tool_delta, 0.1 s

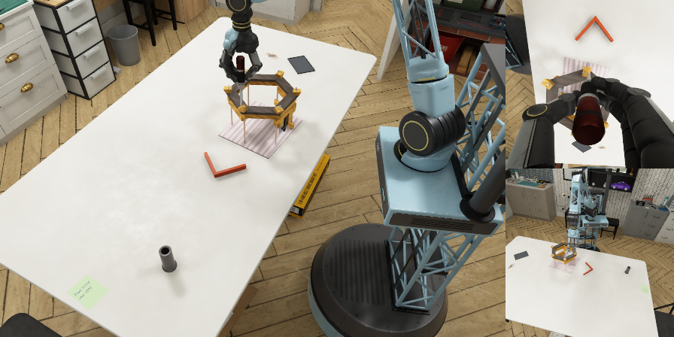R -39 811 1214, -2 100 0, -91 -1 41, 16, tips 0 -24 174, 30 10 175, 0 16 177, -30 95 176. Base. Camera 1154, 0 73 68, 100 0 0

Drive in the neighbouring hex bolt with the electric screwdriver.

R500499502500500500485t500520492i500489495m500480491r500500500 B500500500
